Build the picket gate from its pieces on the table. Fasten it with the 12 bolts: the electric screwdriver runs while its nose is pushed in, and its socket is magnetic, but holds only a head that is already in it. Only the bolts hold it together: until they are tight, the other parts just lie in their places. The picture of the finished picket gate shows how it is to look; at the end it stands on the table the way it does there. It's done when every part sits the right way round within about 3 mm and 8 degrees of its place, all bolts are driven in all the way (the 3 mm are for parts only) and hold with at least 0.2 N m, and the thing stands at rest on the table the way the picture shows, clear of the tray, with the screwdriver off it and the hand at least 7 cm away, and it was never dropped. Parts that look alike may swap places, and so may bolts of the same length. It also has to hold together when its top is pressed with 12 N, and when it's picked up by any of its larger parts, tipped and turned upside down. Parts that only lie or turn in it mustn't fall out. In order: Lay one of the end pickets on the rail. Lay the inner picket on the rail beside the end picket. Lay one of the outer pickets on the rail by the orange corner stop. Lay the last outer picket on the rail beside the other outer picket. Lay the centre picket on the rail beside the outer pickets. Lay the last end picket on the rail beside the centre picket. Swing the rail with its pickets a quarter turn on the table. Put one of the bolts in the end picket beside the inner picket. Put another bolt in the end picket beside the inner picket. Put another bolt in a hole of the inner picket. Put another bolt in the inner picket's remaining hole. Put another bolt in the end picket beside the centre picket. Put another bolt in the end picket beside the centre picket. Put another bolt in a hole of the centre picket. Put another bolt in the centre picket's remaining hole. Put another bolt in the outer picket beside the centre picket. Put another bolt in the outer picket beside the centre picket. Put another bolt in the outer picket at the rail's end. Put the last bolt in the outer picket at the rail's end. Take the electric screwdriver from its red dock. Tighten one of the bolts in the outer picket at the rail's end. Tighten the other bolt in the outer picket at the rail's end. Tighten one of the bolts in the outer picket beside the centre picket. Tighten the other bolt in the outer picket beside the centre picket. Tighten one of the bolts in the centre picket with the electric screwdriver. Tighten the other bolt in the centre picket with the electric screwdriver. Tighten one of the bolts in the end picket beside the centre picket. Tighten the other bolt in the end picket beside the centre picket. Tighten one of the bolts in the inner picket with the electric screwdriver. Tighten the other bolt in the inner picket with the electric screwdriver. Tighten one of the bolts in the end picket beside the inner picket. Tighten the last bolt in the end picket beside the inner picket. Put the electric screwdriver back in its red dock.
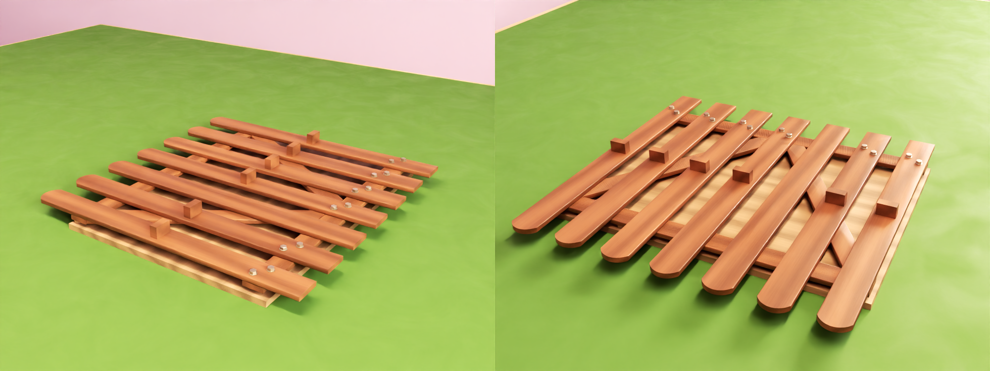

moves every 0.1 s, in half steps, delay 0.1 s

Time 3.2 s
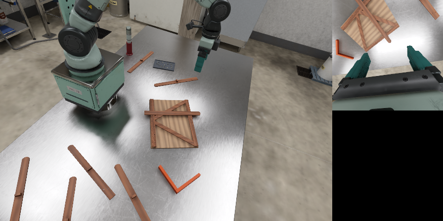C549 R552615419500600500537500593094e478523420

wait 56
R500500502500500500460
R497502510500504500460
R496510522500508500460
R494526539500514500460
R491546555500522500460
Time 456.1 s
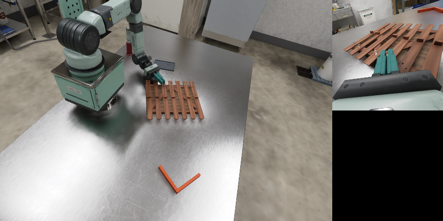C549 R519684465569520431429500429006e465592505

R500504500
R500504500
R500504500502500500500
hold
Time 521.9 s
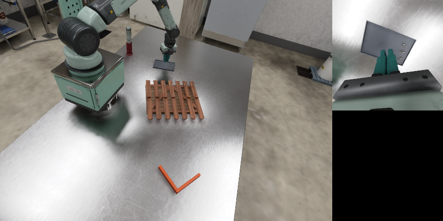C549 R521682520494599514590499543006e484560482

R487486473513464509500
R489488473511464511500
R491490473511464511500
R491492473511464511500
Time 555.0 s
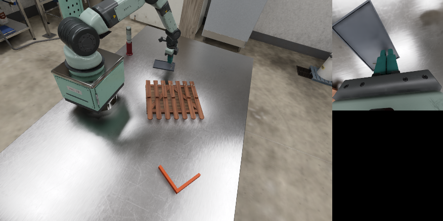C549 R530688527505599514540486591006e487569484

R487474467504474518500
R484478463504468520500
R484480463502468522500
R484484463502468522500
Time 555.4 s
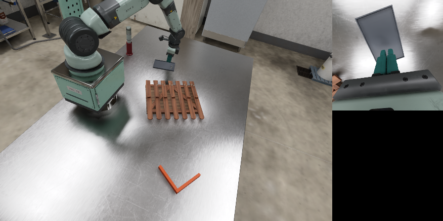C549 R527683520490598515523487597006e493564474

R486484461500468522500
R484486463498468520500
R486486463498466520500
R486488463496466520500
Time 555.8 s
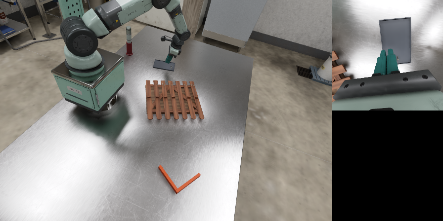C549 R524679513472595510501489599006e499565467

R486490463494466521500
R487490465494468521500
R488490465494468521500
R490488465492466519500
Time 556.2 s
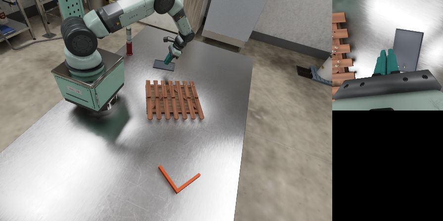C549 R521677505457590499479491597006e502568464

R488490465490466519500
R488492465490468517500
R488494465488466517500
R487496465488466517500
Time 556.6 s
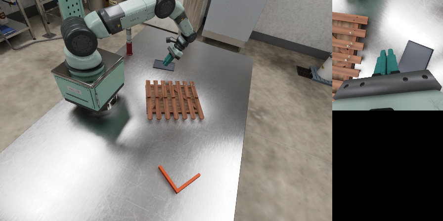C549 R519675497448583481457493590006e504573465

R487496467488468517500
R488496465485468516500
R491496467485466514500
R491496469485466514500
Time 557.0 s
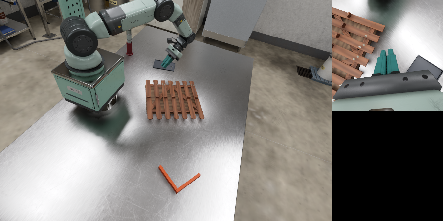C549 R516674490446574460437495577006e503578469

R491496469483466512500
R489498469483466510500
R489498471483468510500
R489498471483468510500
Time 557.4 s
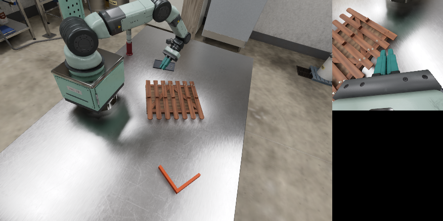C549 R514673484452564440420497560006e501582474

R491498471481466510500
R489500471481466508500
R489502469480466506500
R489502471480466506500
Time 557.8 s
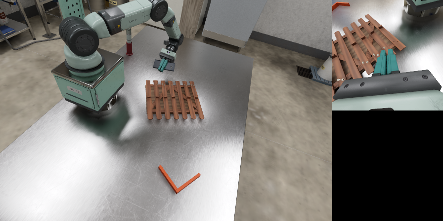C549 R512673478465552422408498540006e497584479

R489502471480466504500
R489504473480468504500
R487504473480466502500
R487506473480466502500
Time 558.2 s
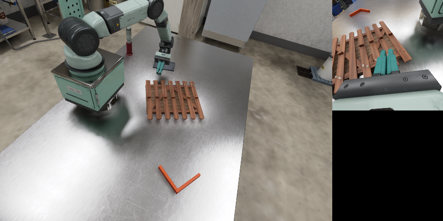C549 R510674471485539409401499516006e492584485

R489508475482466500500
R487512475482468500500
R488516477484472498500
R490522483486478497500
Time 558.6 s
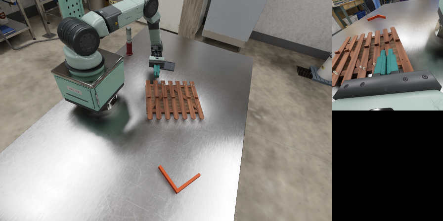C549 R507676466507526404400500492006e486586491

R493526489490484499500
R495524494
R498520498
R500512500
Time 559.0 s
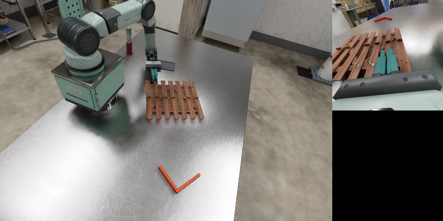C549 R506681464517520403401500483006e482592495

hold
hold
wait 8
R500502500
R500504500
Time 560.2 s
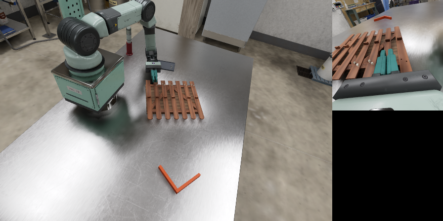C549 R506682464516520404401500483006e482593495

R500506500
R500506500
R500506500
R500504500
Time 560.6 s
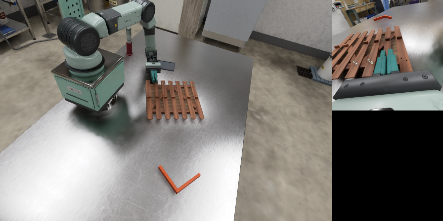C549 R506683464516520403401500483006e482595495

R500504500
hold
R500502500
R502502500
R502504500
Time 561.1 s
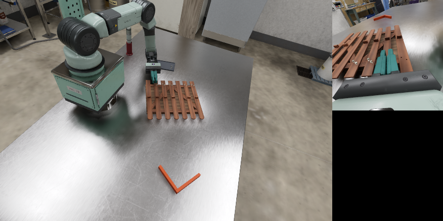C549 R506684464516520404401500483006e482595495

hold
R500504500500498498500
hold
R500502500500500500500
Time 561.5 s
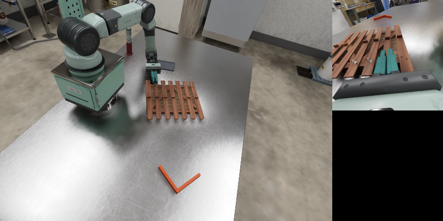C549 R506684464517520404401500483006e482596495

hold
R500502500
R500502500
R500504500
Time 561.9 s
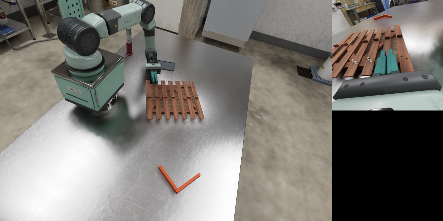C549 R506685464517520404401500483006e482596495

hold
R500502500
hold
R500502500
hold
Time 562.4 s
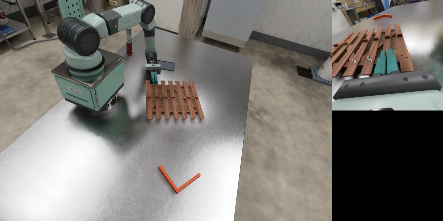C549 R506685464517520404401500483006e482597495

hold
hold
Re489500509
hold
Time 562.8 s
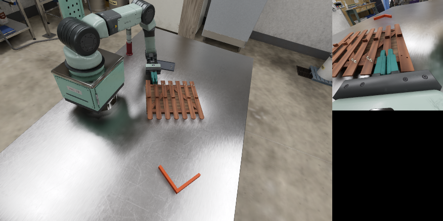C549 R506685464517520403401500483006e482597495

hold
hold
hold
hold
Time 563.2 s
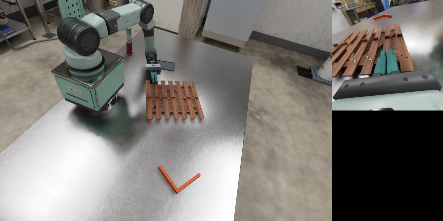C549 R506685464517520403401500483006e481597496

hold
hold
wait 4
R500498500500500500515
R500498500500500500506
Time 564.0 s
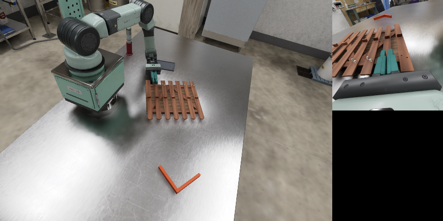C549 R506685464517520403401500483006e481597496

hold
hold
hold
hold
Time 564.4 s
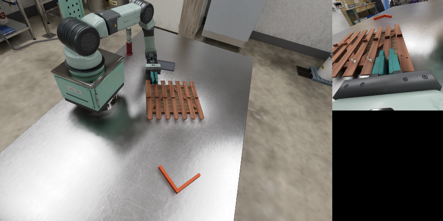C549 R506685464517520403401500483012e481597496

hold
hold
hold
hold
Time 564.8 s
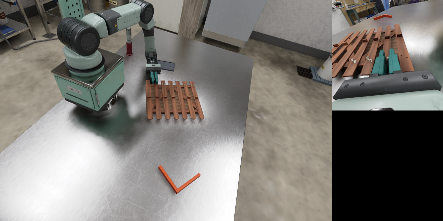C549 R506685464517520403401500483012e481597496

hold
hold
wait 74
R502490500
R502480500
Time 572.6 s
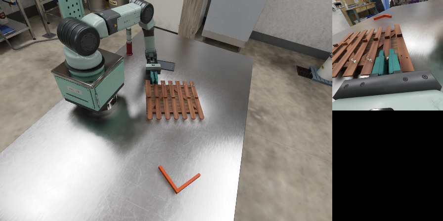C549 R506685464517520403401500483012e481597496

R505472506504496500500
R505470514508490501500
R508472523515484505500
R511478531521478506500
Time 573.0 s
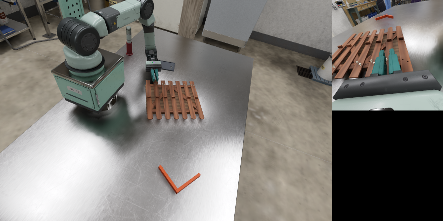C549 R507680465520523405402500480012e480590496

R516484537525476508500
R516486541525474510500
R518490538525474510500
R516492541525472512500
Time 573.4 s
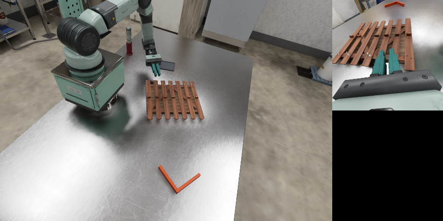C549 R510676472534539414407500463012e477577495

R516496541525472514500
R518498540523472514500
R518498538521474514500
R516498539522474516500
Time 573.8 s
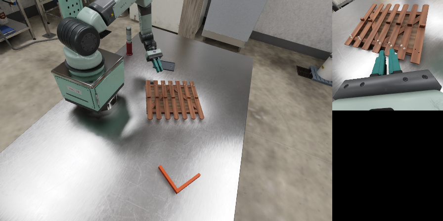C549 R513675481545557431416500445012e476566492

R516498541522474516500
R518498540522472518500
R518500538520472520500
R518500538518472520500
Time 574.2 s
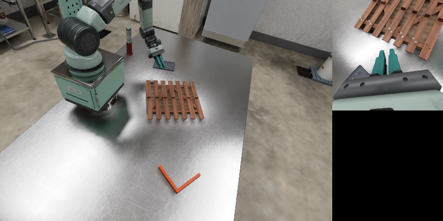C549 R517675489549572450428500430012e477558487

R518500536516474521500
R518502538516474523500
R518504538516474523500
R518504538516472523500
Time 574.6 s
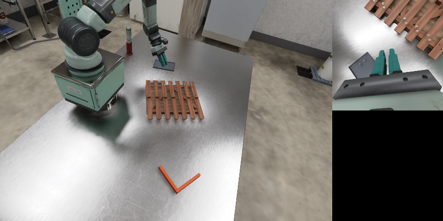C549 R521675497545584469443499418012e482553480

R518504538514472523500
R520504540513472525500
R518506540511474525500
R520508540511474525500
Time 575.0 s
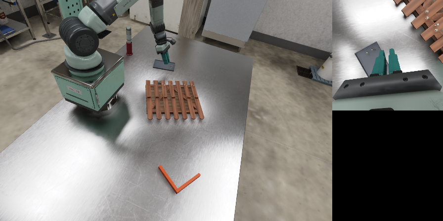C549 R524676505534593486461500408012e489553471

R518510538509472525500
R518510536507472527500
R516512537505474526500
R513516535504476524500
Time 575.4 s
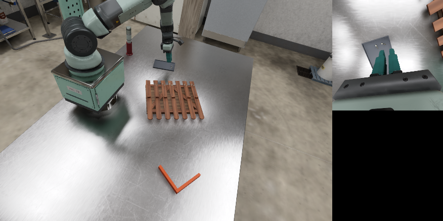C549 R528677514517598496480500402012e500561462

R511520531504478522500
R510522523502482518500
R508522515501488512500
R503520508
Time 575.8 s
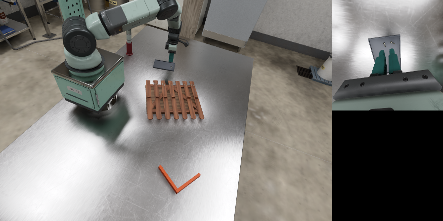C549 R531681520502600500495500400012e507574459

R500514502
hold
hold
hold
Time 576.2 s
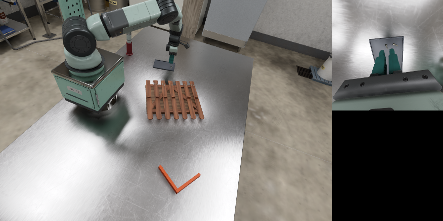C549 R531684521500600500497500400012e508577459

hold
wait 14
R500504500
R502510500
R506518501500498500500
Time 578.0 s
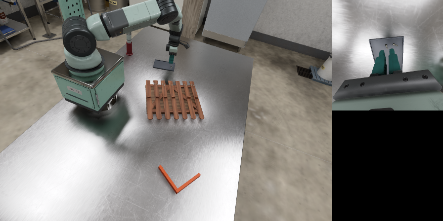C549 R531685521500600500497500400012e508577459

R512524501500496500500
R512526501
R508524501
R504516502
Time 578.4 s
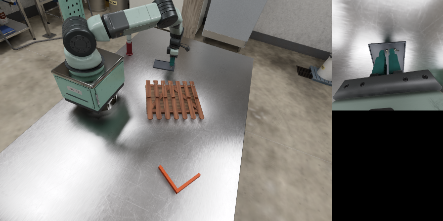C549 R533690521500600500499500400012e509582460

R502510500
hold
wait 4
R500502500
R500506502
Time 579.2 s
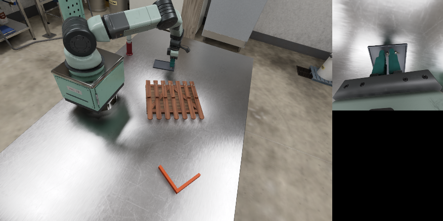C549 R534691521500600500499500400012e509584461

R500508502
R500506500
R500506500
R498506500
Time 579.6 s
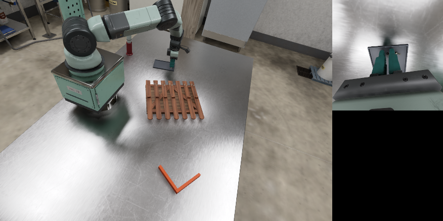C549 R534693521500600500499500400012e509585461

hold
R500502500
R500504500
R500500500
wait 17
R500500500500498500497
R500500500500498500509
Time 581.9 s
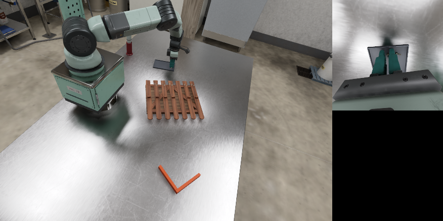C549 R534693521500600500499500400012e509585461

R500500500500500500497
hold
R500500500500500500497
hold
